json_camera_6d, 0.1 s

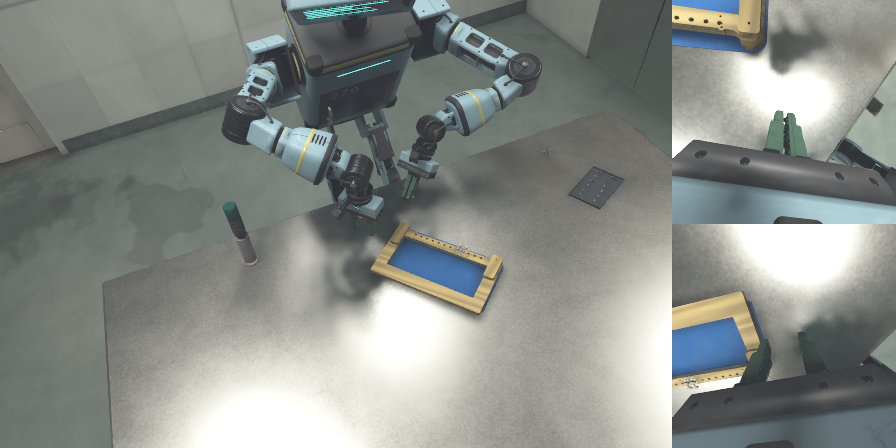R 77 11 1455, 12 66 74, -86 -31 41, 39. L 218 -91 1611, -27 89 37, -75 -43 50, 4. Base. Camera 1197, -12 -65 -75
{"right": {"position": [0.077, 0.011, 1.455], "rotation": [-0.501, 0.687, -0.527, -0.857, -0.311, 0.410], "gripper": 0.039}, "left": {"position": [0.218, -0.091, 1.611], "rotation": [-0.600, 0.141, -0.788, -0.753, -0.434, 0.495], "gripper": 0.004}, "base": [0.000, 0.000, 0.000]}

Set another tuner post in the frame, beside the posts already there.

{"right": {"position": [0.077, 0.011, 1.455], "rotation": [-0.500, 0.687, -0.527, -0.858, -0.310, 0.411], "gripper": 0.039}, "left": {"position": [0.218, -0.093, 1.608], "rotation": [-0.600, 0.141, -0.788, -0.753, -0.434, 0.495], "gripper": 0.000}, "base": [0.000, 0.000, 0.000]}
